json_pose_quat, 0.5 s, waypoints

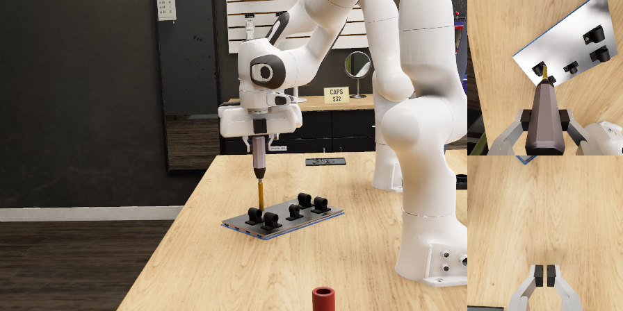R 450 -497 145, -4 58 -82, 100 7 0, 4. L 454 29 220, 0 0 -100, -97 -24 0, 33. Camera 286 1829 600, 13 -97 -22, -99 -12 -5
{"right": {"position": [0.450, -0.497, 0.145], "rotation": [0.220, -0.651, -0.696, -0.208], "gripper": 0.004}, "left": {"position": [0.454, 0.029, 0.220], "rotation": [0.002, 0.788, -0.616, 0.000], "gripper": 0.033}}

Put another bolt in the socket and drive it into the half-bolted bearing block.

{"right": {"position": [0.341, -0.620, 0.108], "rotation": [0.050, -0.608, -0.792, -0.039], "gripper": 0.007}, "left": {"gripper": 0.023}}
